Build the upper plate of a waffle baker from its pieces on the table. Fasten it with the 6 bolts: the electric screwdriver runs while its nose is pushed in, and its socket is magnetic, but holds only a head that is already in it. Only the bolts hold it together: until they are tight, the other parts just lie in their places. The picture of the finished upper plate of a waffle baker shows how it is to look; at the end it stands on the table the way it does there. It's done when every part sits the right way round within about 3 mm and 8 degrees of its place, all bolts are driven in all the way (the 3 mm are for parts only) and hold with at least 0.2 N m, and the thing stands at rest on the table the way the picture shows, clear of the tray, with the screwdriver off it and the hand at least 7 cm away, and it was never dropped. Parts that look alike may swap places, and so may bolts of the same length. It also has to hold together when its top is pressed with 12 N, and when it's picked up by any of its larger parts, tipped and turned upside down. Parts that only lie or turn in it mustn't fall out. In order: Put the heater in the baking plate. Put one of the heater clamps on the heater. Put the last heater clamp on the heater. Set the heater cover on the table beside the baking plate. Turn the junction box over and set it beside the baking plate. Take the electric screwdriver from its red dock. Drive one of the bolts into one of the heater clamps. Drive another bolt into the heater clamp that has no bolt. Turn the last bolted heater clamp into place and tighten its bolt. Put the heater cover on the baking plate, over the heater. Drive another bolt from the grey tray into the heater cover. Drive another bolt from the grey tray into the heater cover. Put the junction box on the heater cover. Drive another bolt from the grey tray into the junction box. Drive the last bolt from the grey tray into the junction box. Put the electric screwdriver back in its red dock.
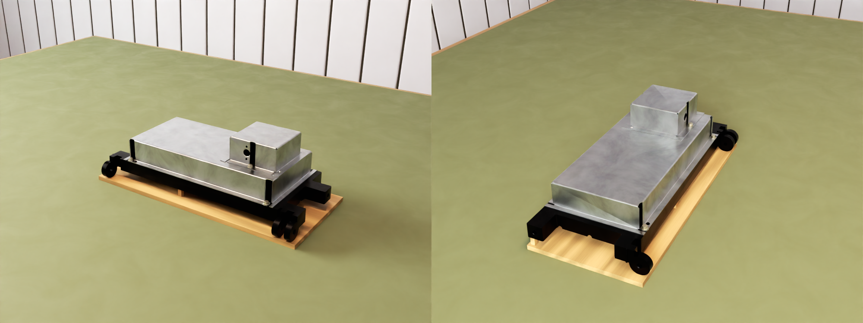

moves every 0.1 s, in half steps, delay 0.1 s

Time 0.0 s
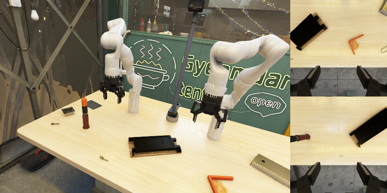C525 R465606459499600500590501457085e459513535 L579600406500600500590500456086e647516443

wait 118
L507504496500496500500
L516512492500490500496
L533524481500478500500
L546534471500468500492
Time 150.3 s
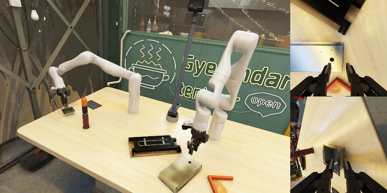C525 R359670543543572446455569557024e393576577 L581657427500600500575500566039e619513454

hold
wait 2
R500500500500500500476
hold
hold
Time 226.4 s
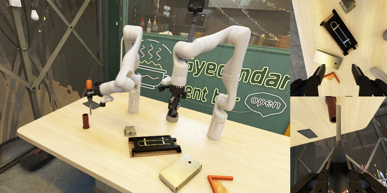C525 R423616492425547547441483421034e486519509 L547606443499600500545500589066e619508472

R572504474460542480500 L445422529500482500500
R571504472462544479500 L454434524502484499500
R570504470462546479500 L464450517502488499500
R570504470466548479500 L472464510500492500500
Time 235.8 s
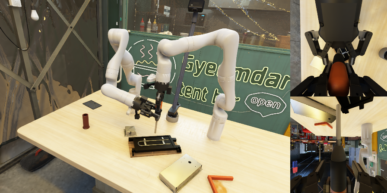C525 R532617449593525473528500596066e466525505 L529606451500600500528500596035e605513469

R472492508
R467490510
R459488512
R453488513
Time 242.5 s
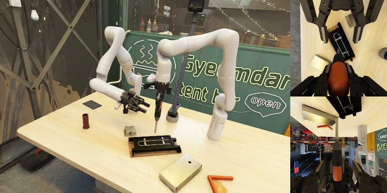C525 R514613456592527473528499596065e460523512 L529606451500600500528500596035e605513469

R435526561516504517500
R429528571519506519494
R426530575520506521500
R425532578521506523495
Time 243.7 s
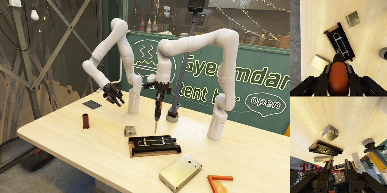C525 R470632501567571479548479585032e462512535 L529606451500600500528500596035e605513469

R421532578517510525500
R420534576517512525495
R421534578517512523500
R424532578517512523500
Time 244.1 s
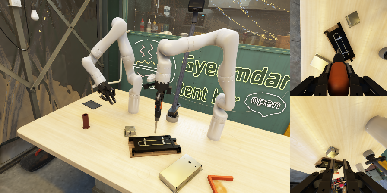C525 R454639518553583483559478578022e462512538 L529606451500600500528500596035e605513469

R424532578515512524500
R422532579515514524495
R422532579515514524500
R425532578513514525500
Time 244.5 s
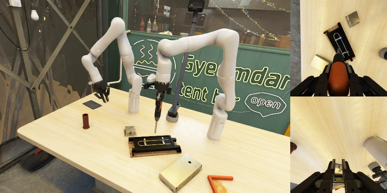C525 R438645534538592488569480569017e459512540 L529606451500600500528500596035e605513469

R425532576513514525500
R425530576511514526500
R423528577511514526500
R425526578511516526496
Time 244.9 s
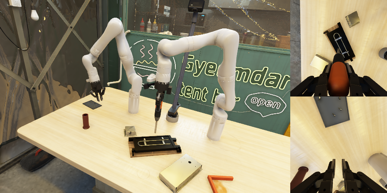C525 R422652550521597492579488561016e454513542 L529606451500600500528500596035e605513469

R432526569510514524500
R442522562507512521500
R453518545506508515500
R468512530504506512500
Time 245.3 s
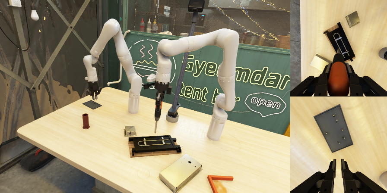C525 R408657565505600497586497552013e448515544 L529606451500600500528500596035e605513469

R484506513
R494502505
hold
hold
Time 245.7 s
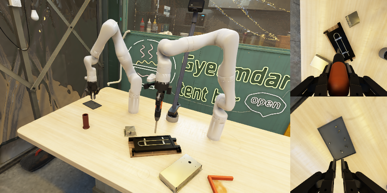C525 R404658569500600498587500549012e446516546 L529606451500600500528500596035e605513469

hold
hold
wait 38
R497502504500502500500
R492510511500510500500
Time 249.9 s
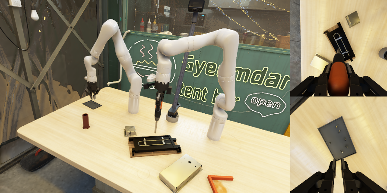C525 R404659569500600499587501549012e446516546 L529606451500600500528500596035e605513469

R487520523500520500500
R478530536500530500500
R472534546501538502500
R473538548500542500500
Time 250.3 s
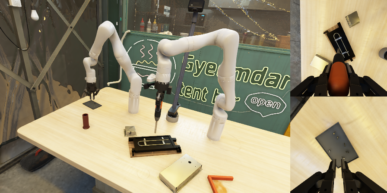C525 R400663575500600499594501534012e440519546 L529606451500600500528500596035e605513469

R474536545500538500497
R480530535500528500500
R486518521501518502500
R496508509
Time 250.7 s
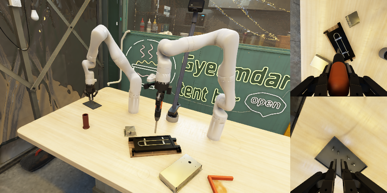C525 R395670583500600499599500510009e429527549 L529606451500600500528500596035e605513469

hold
R500500500500500500500
hold
hold
hold
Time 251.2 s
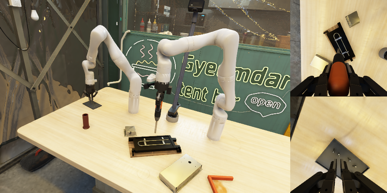C525 R395671584499600499600501508009e427528549 L529606451500600500528500596035e605513469

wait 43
R500502500
R500504500
R500508500
R502512499
R501514497
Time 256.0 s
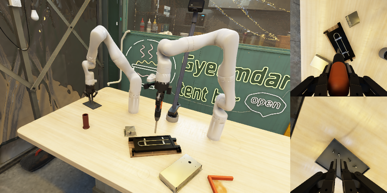C525 R395671584499600499600501508009e427528549 L529606451500600500528500596035e605513469

R501514497
R502512499
R503508501
R501504502
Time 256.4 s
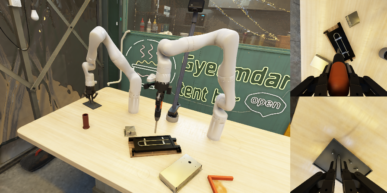C525 R395674583500600499600500508009e425529550 L529606451500600500528500596035e605513469

hold
hold
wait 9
R500502500
R500504500
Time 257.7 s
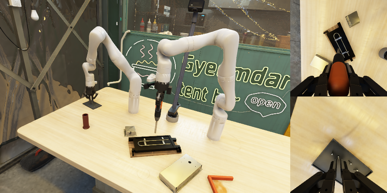C525 R395675584499600500600501508009e425530550 L529606451500600500528500596035e605513469

R500506500
R500506500
R500506500
R500506500
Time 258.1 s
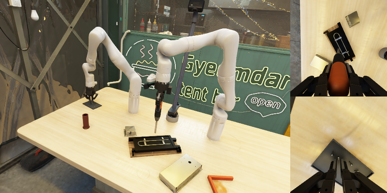C525 R395676584499600500600501508009e424530550 L529606451500600500528500596035e605513469

R499506498
R497506499
R500500500 L500500500
hold
hold
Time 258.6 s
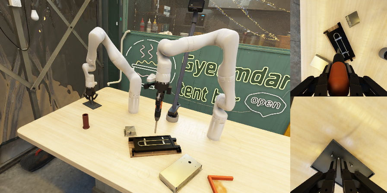C525 R395677584500600499600500508009e423531551 L529606451500600500528500596035e605513469

hold
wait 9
R500500500500502500495
hold
R500500500500500500491
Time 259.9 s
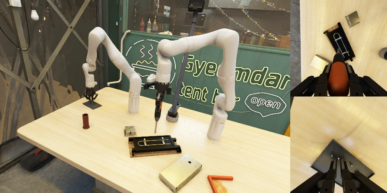C525 R395677584499600500600501507009e423531551 L529606451500600500528500596035e605513469

hold
hold
hold
hold
R499496498
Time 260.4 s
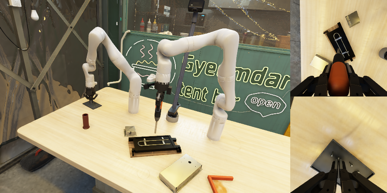C525 R395677584499600500600501508002e423531550 L529606451500600500528500596035e605513469

R499490498
R499482498
R500478500
R501474502
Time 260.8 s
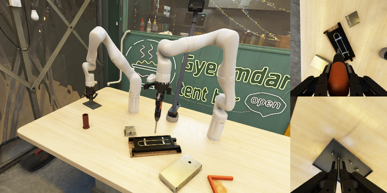C525 R395674583499600499600501508002e425529550 L529606451500600500528500596035e605513469

R501472502
R500476500
R500482500
R500490500
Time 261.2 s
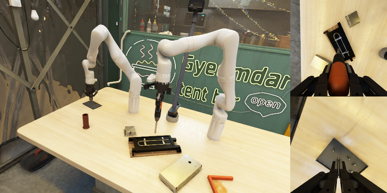C525 R395669584499600499600501508002e429527549 L529606451500600500528500596035e605513469

hold
hold
hold
hold
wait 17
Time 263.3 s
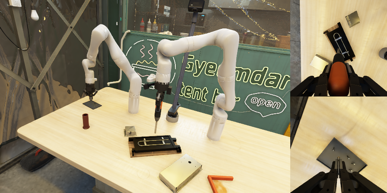C525 R395668584499600499600501508002e429526548 L529606451500600500528500596035e605513469

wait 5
R504500491497494499500 L491498496502496504500
R510500481496484497500 L481498490505490506500
R522498464495468496500 L464500478510482511500
R531496447492454493500 L446502470515474515500
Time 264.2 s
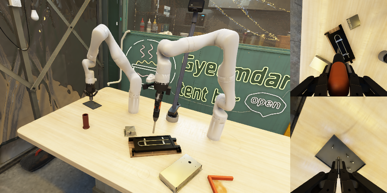C525 R396668581501600498599500516002e430526549 L526606449497600502523498597035e605513469

R541496431489444492500 L429504460522466520500
R548496423486434491500 L417504453525458523500
R551496417484430490500 L414506452527458522500
R550496415482430491500 L420512460526464520500
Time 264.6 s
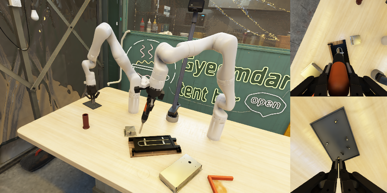C525 R404667568508599492586497551002e435522549 L513607442483598513502487599035e600518460

R550496415480430492500 L437516470520472517500
R551494417478430496500 L453516479515480512500
R549492418476430497500 L469512492509488509500
R549494418474432498500 L483510498505494504500
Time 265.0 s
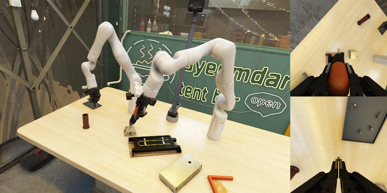C525 R415666550518597486549503587002e438520549 L500610435469592523483471594035e595524451

R551496417472432499500 L495506503
R551496417470434500500
R552494414469434501500
R553494416467434502500
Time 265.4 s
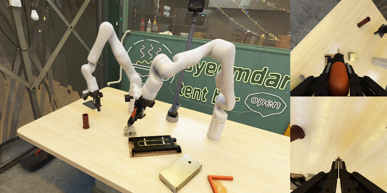C525 R427665530529593479495524597002e439519550 L497612434466591524481469593035e594525450

R551496417465436502500
R549498418463436503500
R548498416463438506500
R551498417461438507500
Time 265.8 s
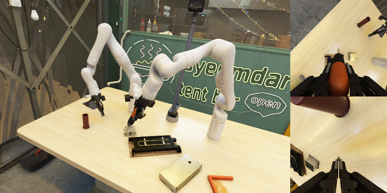C525 R438664514538589474456542579002e436521551 L497612434466591524481469593035e594525450

R553496416459440508500
R549494413457442509500
R549492413455442510500
R548494416455444510500
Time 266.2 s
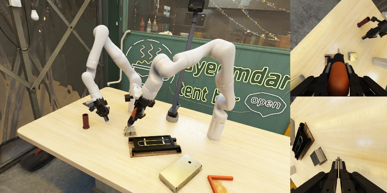C525 R450663494547582468423556531002e429526551 L498612434466591524482469593035e594525450

R548494416454446511500
R547494412452446512500
R547496412450448513500
R548496414449448515500
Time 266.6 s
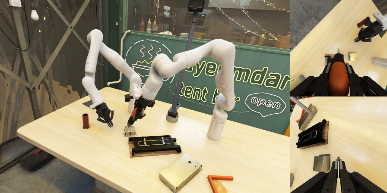C525 R461661477555575463417551478002e419534550 L498612434466591524481469593035e594525450

R548496414448450516500
R549494413448452516500
R546494419449458515500
R541496427454464515500
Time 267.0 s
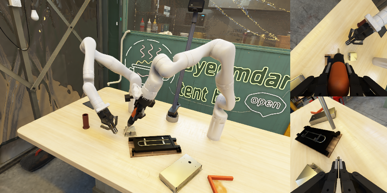C525 R472660460562567458429525434002e408548546 L498612434466591524481469593035e594525450

R530498441464472512500
R522500459475480509500
R509500479486490503500
R505500493494496501500
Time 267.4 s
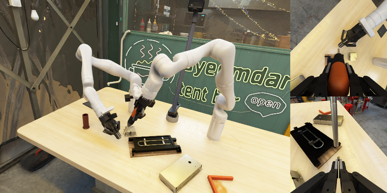C525 R478660449565561455442502419002e402560541 L498612434466591524482469593035e594525450

hold
R500500500
hold
hold
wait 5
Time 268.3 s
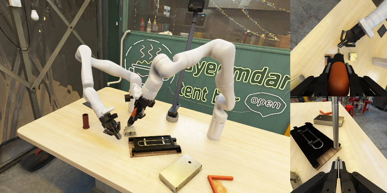C525 R478660449565561455442501418002e401562540 L498612434466591524482469593035e594525450

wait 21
L497502499
L496506500
L493510499
L491512500
L491514500
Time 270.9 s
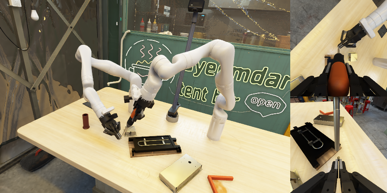C525 R478660449565561455442501418002e401562540 L496614434466591524482469593035e594525449

L492514502
L494510501
L496506502
L498504501
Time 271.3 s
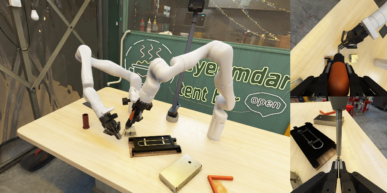C525 R478660449565561455442501418002e401562540 L495617434466591524481469593035e592527449

hold
L500500500
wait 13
L500500500
hold
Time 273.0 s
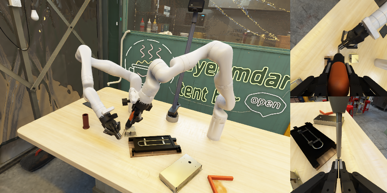C525 R478660449565561455442501418002e401562540 L495618435466591524482469593035e591527449

L498502501
L498502501
L499502503
L499500503
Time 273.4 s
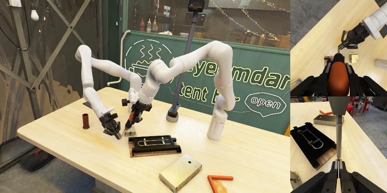C525 R478660449565561455442501418002e401562540 L494619435466591524481469593035e591527449

R500498500 L498500501
hold
hold
hold
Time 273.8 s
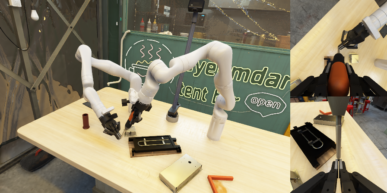C525 R478660449565561455442501418002e401561540 L494619435467591524482469593035e591527449

L500500500
hold
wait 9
L500500500502494499500
L500500500505488497500
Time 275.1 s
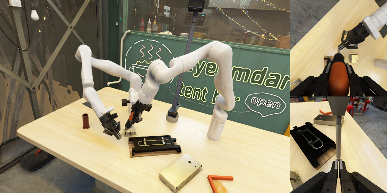C525 R478660449565561455442501418002e401561540 L494619435467591524481468593035e591527448

L500500500508478494500
L500500500510470493500
L498500501512460489500
L499500498516452487500
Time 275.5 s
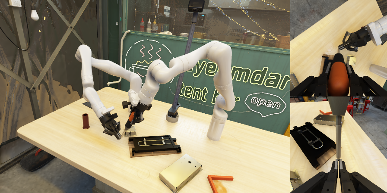C525 R478660449565561455442501418002e401561540 L494619435466591524463464586035e591527449

L499500498518450486500
L500500500518450486500
L498500501518448486500
L498500501518448486500
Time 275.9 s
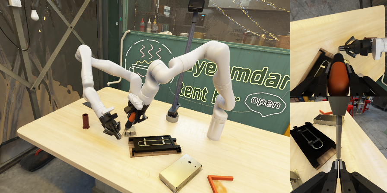C525 R478660449565561455442501418002e401561540 L495619434467591525432459561035e589527452

L498500501518450486500
L498500501516450487500
L497500499518448486500
L497498499518448486500
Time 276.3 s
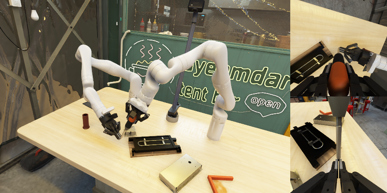C525 R478660449565561455442501418002e401561540 L495620434467591524412461525035e587527454

L499500498518450486500
L500500500516450487500
L499500498516454487500
L499500498512460489500
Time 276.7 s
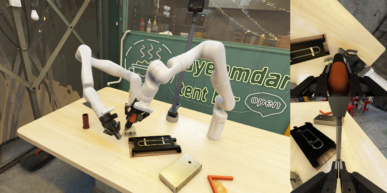C525 R478660449565561455442501418002e401561540 L495620434467591525406469486035e586527457

L499500498510470493500
L501500497506478495500
hold
L500500500500496500500
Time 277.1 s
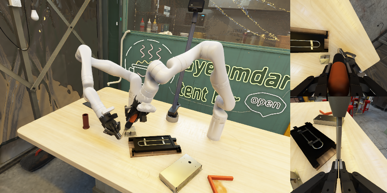C525 R478660449565561455442501418002e401561540 L495620434467591525409476465035e584527458

hold
hold
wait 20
R500500500500500500514
R500500500500500500506
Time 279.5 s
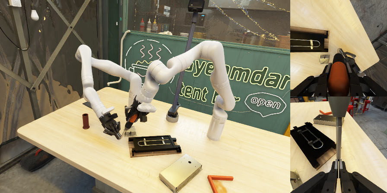C525 R478660449565561455442501418002e401561540 L495620434467591525409476465035e585527458

hold
L500496500
hold
L502494499
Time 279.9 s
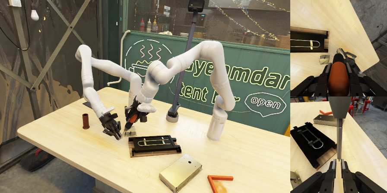C525 R478660449565561455442501418012e401561540 L495620434467591524409476465035e584527458

L502492499
R498500501 L505486497
R497500504 L509482495
R491496509 L518478500497500499500
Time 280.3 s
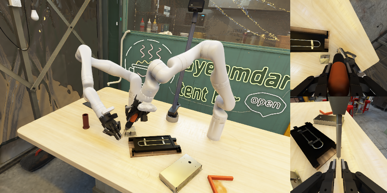C525 R478660449565561455442501418012e401561540 L496619434467591525409476465035e585527458

R485490515 L530480509495500496500
R474486527500498504500 L547484521493500490500
R466488543502496508500 L565492529491502487500
R456494562502494512500 L580498540490502485500
